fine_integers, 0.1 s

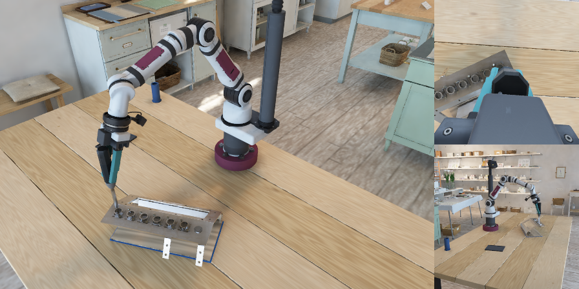R 525 -13 237, 35 0 -94, -2 -100 -1, 28. Camera 838 678 850, -59 -55 -59, -68 73 0
52506,-1317,23704,-30831,378,-5560,2793

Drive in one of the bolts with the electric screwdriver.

52226,-1305,23705,-30861,353,-5525,0
